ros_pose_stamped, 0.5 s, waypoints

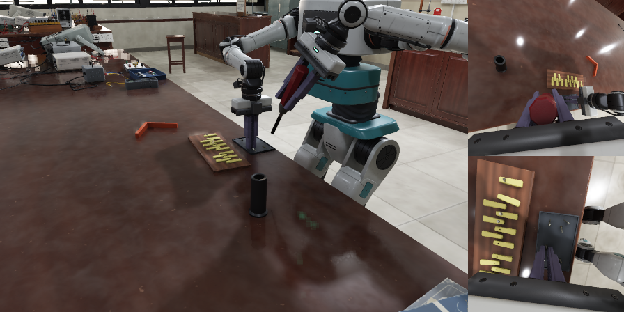R 410 12 15, 0 1 -100, -100 3 0, 8. L 448 263 239, 35 -42 -84, 7 -88 47, 33. Base. Camera 973 1037 489, -40 -82 -40, -90 44 0
right_pose: {position: {x: 0.4099, y: 0.0119, z: 0.0151}, orientation: {x: -0.697, y: 0.717, z: 0.003, w: 0.003}}
right_gripper: {position: 0.0080}
left_pose: {position: {x: 0.4476, y: 0.2632, z: 0.2388}, orientation: {x: 0.955, y: 0.080, z: 0.166, w: 0.234}}
left_gripper: {position: 0.0334}
base: {forward: 0.0000, left: 0.0000, turn_left: 0.000}

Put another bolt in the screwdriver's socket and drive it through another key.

right_pose: {position: {x: 0.4095, y: 0.0112, z: 0.0141}, orientation: {x: -0.697, y: 0.717, z: 0.004, w: 0.004}}
right_gripper: {position: 0.0000}
left_pose: {position: {x: 0.4474, y: 0.2633, z: 0.2399}, orientation: {x: 0.955, y: 0.080, z: 0.166, w: 0.234}}
left_gripper: {position: 0.0000}
base: {forward: 0.0000, left: 0.0001, turn_left: 0.000}
